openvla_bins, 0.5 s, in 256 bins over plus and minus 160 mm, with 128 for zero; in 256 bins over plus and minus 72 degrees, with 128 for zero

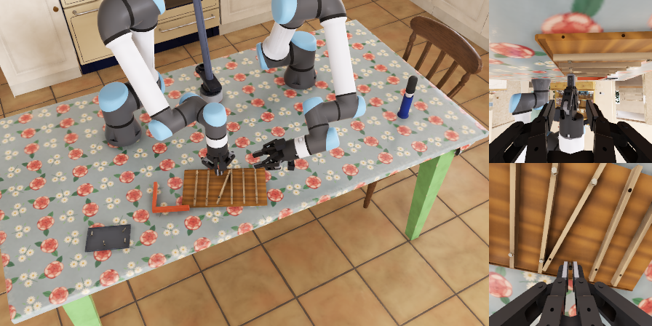R -96 23 1817, 1 68 73, -97 20 -17, 6. L 52 -14 1782, -92 26 28, 0 73 -68, 48. Camera 2151, -1 -68 -73

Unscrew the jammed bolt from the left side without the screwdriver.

128 128 128 128 128 128 16 128 128 128 128 128 128 143
